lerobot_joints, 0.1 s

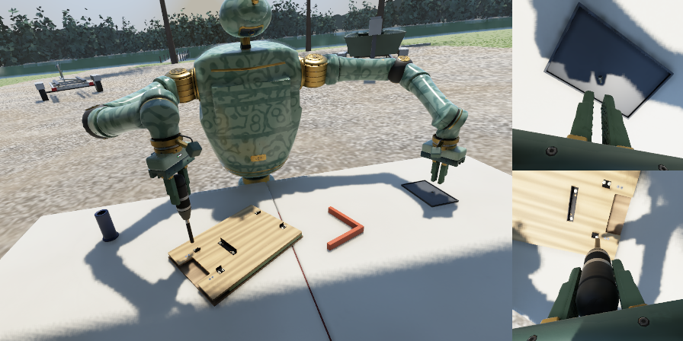R joints 87 47 -71 100 127 -125 35, 515 -245 200, 1 1 -100, 86 -50 0, 35. L joints 83 83 -96 89 108 -81 143, 405 561 52, -3 5 -100, -92 -38 0, 11. Torso joints 278. Base. Camera 1126 -124 534, -89 10 -44, 15 98 -9
{"right_j1.pos": 87.4, "right_j2.pos": 46.7, "right_j3.pos": -70.8, "right_j4.pos": 100.1, "right_j5.pos": 127.0, "right_j6.pos": -125.1, "right_j7.pos": 35.2, "right_grip.pos": 32, "left_j1.pos": 82.7, "left_j2.pos": 83.4, "left_j3.pos": -96.2, "left_j4.pos": 89.1, "left_j5.pos": 108.1, "left_j6.pos": -81.1, "left_j7.pos": 143.3, "left_grip.pos": 10, "t1.pos": 278.2, "forward.pos": 0.0, "left.pos": 0.0, "turn_left.pos": 0.0}

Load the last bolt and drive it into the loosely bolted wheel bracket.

{"right_j1.pos": 87.5, "right_j2.pos": 46.7, "right_j3.pos": -70.8, "right_j4.pos": 100.1, "right_j5.pos": 127.1, "right_j6.pos": -125.2, "right_j7.pos": 35.3, "right_grip.pos": 0, "left_j1.pos": 82.6, "left_j2.pos": 83.1, "left_j3.pos": -96.2, "left_j4.pos": 90.1, "left_j5.pos": 107.2, "left_j6.pos": -82.5, "left_j7.pos": 153.2, "left_grip.pos": 11, "t1.pos": 278.3, "forward.pos": 0.1, "left.pos": 0.2, "turn_left.pos": 0.0}
